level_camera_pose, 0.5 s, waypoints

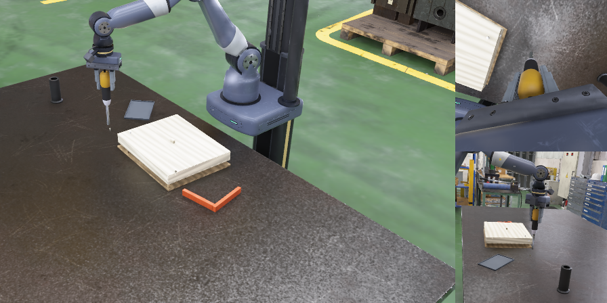R -377 872 1764, 0 100 -1, -100 0 9, 36. Base. Camera 1062, 3 54 84, 100 -5 0
R406718691500600499400500509036 B500500500

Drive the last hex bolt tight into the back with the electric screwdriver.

R406721693500600499400500509000
